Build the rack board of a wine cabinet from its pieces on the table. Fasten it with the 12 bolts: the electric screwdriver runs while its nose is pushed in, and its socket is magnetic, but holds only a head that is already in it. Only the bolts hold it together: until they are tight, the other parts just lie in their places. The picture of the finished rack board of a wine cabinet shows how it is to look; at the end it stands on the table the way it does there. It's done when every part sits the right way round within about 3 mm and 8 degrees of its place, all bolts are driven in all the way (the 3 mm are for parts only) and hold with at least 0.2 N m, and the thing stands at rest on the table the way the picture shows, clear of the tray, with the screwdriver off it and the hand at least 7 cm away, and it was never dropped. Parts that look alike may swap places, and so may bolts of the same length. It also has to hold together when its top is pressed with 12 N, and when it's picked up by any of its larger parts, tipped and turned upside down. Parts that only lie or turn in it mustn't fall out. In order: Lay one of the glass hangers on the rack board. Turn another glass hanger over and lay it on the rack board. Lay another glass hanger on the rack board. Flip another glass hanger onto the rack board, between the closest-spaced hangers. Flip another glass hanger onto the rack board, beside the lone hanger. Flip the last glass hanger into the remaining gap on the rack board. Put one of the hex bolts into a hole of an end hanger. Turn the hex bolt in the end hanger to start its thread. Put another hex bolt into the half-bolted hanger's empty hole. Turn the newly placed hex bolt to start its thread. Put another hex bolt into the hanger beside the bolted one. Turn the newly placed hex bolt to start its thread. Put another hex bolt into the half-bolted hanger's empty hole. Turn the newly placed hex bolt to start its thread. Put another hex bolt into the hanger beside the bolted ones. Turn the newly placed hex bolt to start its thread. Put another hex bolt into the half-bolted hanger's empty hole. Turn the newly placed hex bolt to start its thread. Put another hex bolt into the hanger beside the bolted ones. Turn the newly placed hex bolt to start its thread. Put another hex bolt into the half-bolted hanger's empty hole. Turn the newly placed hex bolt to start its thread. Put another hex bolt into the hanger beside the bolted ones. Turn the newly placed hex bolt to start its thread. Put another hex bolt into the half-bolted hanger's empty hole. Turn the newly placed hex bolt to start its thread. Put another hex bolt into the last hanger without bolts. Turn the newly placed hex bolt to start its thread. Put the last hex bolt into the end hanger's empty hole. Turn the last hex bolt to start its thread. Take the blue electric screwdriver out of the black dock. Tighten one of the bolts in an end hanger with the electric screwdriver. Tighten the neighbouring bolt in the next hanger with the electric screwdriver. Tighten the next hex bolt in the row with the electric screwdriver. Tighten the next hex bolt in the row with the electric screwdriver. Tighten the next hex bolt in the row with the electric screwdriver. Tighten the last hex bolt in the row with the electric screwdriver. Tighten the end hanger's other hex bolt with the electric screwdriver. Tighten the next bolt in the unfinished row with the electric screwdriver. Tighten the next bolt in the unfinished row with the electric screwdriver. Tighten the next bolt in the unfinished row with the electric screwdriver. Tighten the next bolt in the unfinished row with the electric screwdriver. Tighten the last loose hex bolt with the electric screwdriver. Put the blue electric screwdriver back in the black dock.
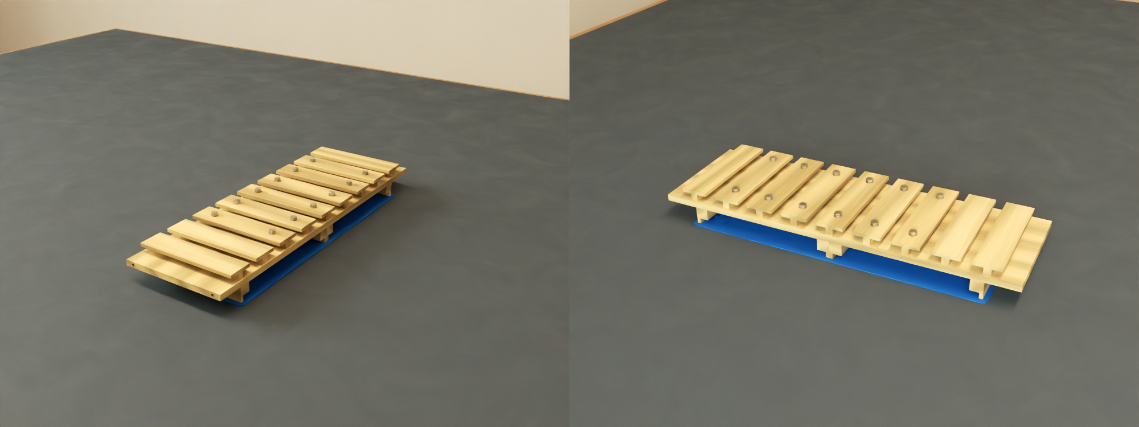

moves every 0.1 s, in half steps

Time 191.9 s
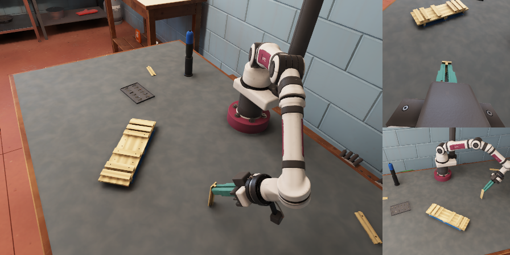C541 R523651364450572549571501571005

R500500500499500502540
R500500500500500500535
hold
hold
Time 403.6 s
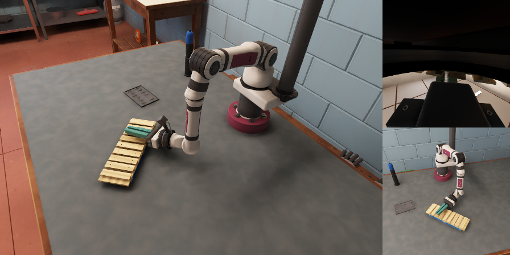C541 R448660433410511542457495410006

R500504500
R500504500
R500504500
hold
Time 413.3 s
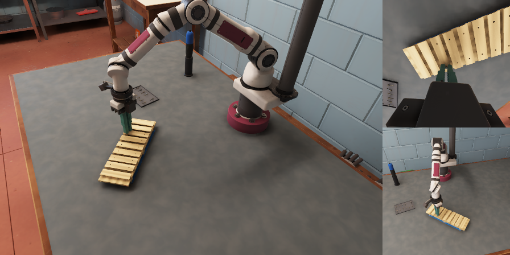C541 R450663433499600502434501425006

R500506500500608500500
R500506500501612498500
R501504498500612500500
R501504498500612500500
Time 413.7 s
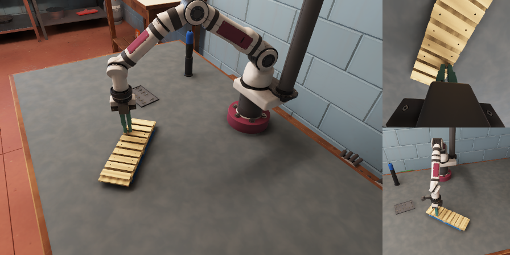C541 R449663433501600502400501492006

R501504498500612500500
R503504499498612499500
R503504499498610499500
R502506501498612499500
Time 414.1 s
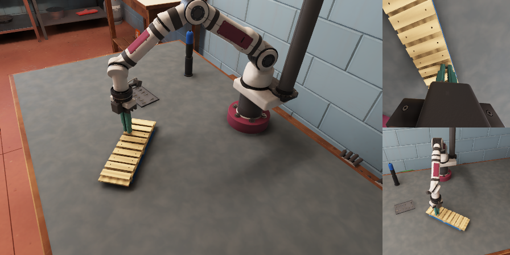C541 R449663433501600501424500565006

R502506501500612500500
R502506501500612500500
R500506500500612500500
R500504500498612499500
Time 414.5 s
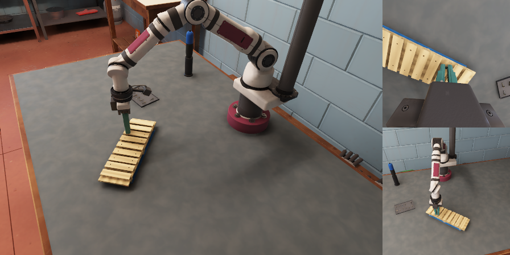C541 R449663434501600500492500600006

R500504500498612499500
R500506500500612500500
R502504501500600500500
R502504501500582500514
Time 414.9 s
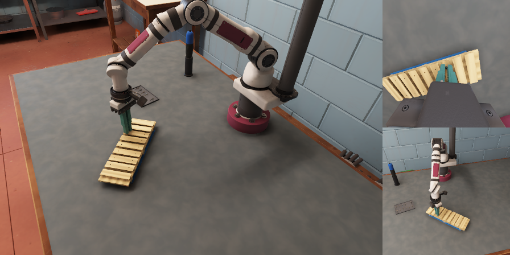C541 R450663434501600498562501578006

R502504501500554500510
R502502501
R502502501500488500500
R501500498500458500500
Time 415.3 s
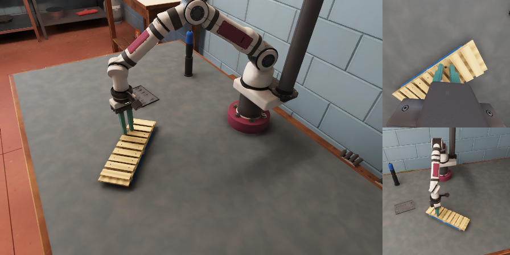C541 R450663434500600498576501565016

R501500498500428500500
R500500500500408500500
R500500500500396500500
R500500500500394500500
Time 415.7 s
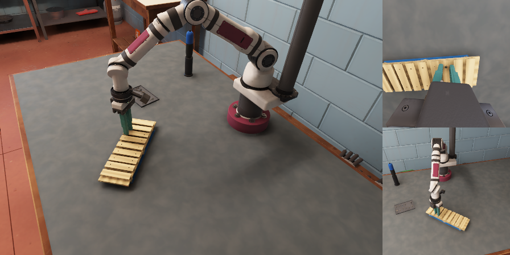C541 R450663434501600498527501596016

R500500500500392500500
R500500500502394501500
R500500500502406501500
R500500500500422500500
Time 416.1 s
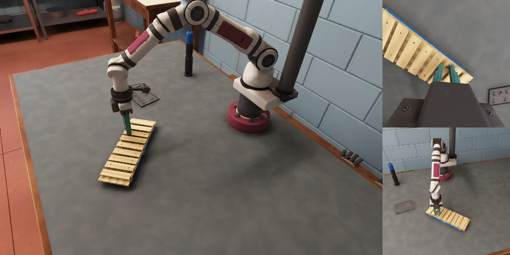C541 R450663433502600500455500590016

R499500502500450500500
R499498502500478500484
hold
R500498500
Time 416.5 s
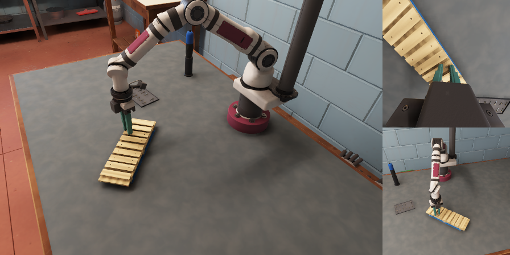C541 R449663434502600501436501577015

hold
hold
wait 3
R500502500
R500502500500520500500
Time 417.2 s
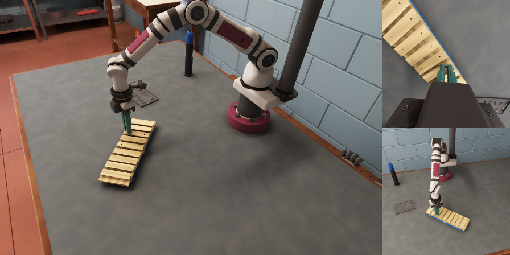C541 R449663434502600501437501577006

R500502500500546500500
R500502500500574500500
R500502500500594500500
R500502500500606500500
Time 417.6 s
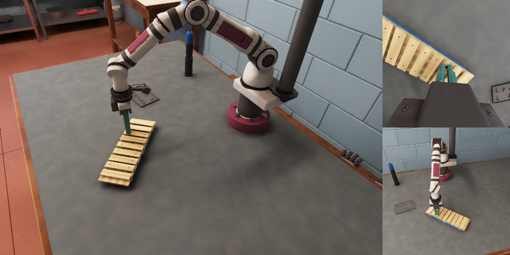C541 R450663434502600500478501598006

R500502500500610500500
R500502500500612500500
R500502500500610500500
R500502500500610500500
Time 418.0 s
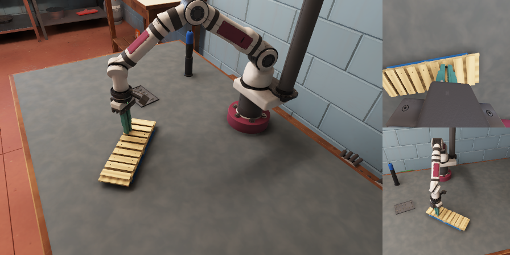C541 R450663434501600499554501584006

R500502500500610500500
R500502500500612500500
R502502501500610500500
R502504501500610500500
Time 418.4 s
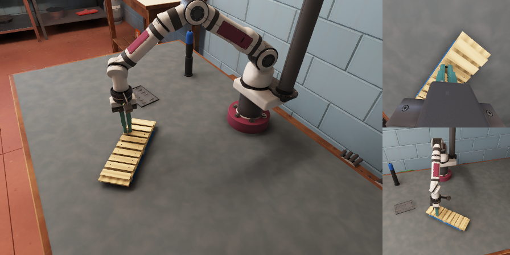C541 R450663433499600499598501522006

R502504501500610500500
R502504501500610500500
R502504501500610500500
R504504501498612499500
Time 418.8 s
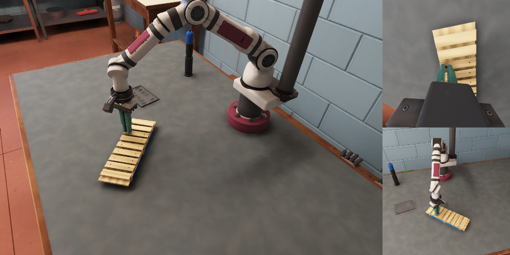C541 R450663433498600500585502447006

R504504500498612499500
R504504501500598500500
R504504501500580500514
R502504501500552500510
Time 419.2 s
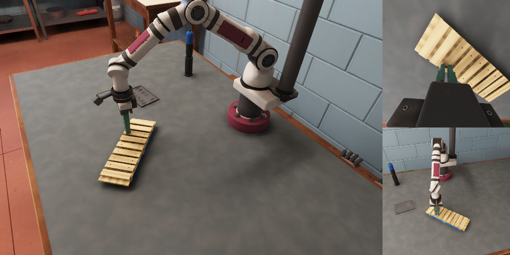C541 R450663433497600501531501405006

hold
hold
R500498500
hold
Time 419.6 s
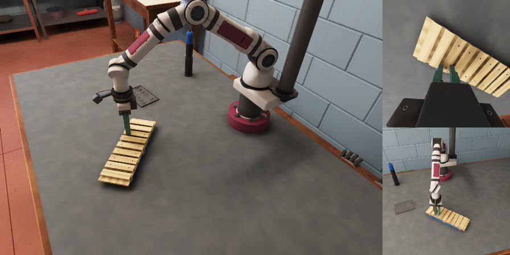C541 R450663433498600501521502402016

hold
hold
hold
hold
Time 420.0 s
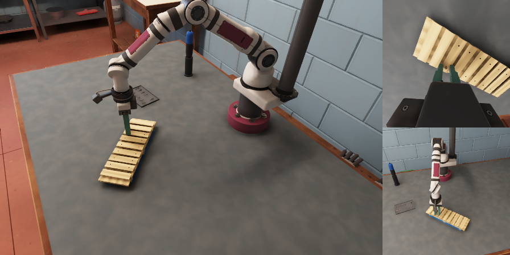C541 R450663433498600501521502402016

hold
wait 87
R500496500
R500486500
R499476504500494500500
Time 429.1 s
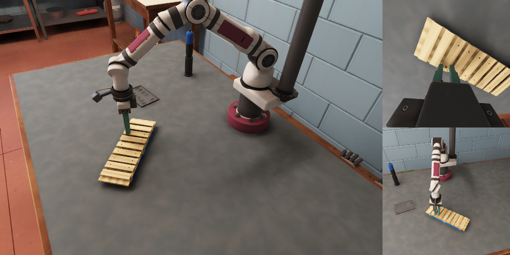C541 R450661433497600501522502402016

R496470511500484500500
R493472525500464500500
R491480539501440498500
R492488555501420498494
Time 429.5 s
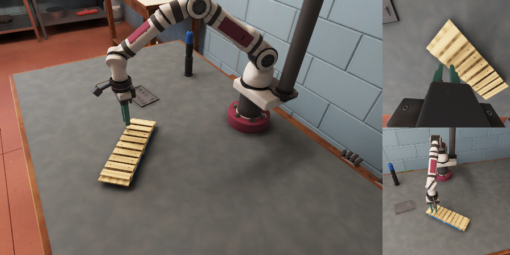C541 R449656439498600500551501414016

R490492565500404500500
R492496572500394500500
R494496573500388500500
R494498573501386498500
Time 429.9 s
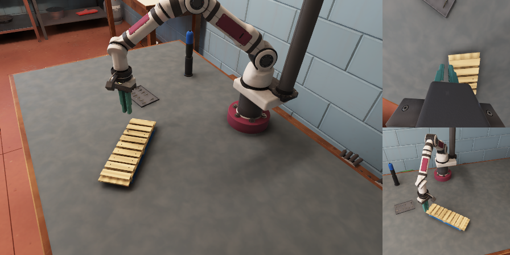C541 R447655454498600498596501472010

R494498573502386501500
R498500572502386501500
R500500573502386501500
R502502574503388499500
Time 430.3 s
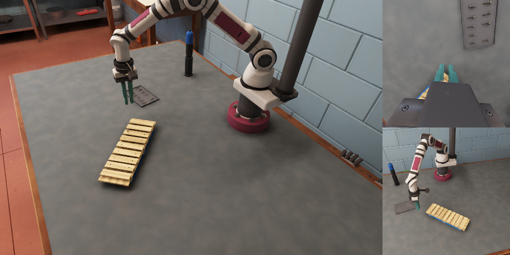C541 R446655469500600498587502550010

R506502573503388499500
R509502572500386500500
R511504573500386500500
R512510573502388501500
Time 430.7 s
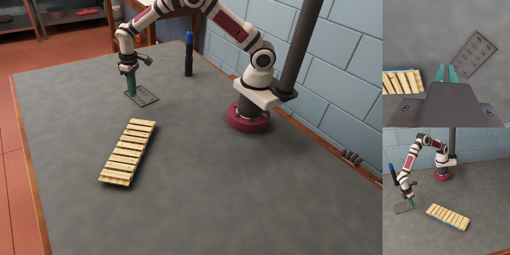C541 R448656484501600498524502597010

R514514574502388501500
R513520567503396499500
R513526556503408499500
R510530540502430501500
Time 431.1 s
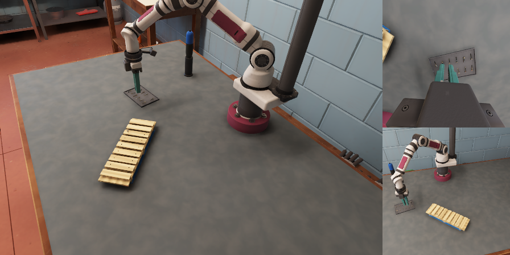C541 R450661497502600499456502590010

R507534526502454501500
R503532514502474501500
R502528507
R501518503
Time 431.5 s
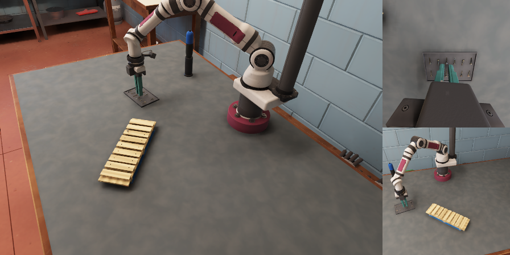C541 R451667500502600500442501581010

R501510498500500500500
hold
R500500500
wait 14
R500502500
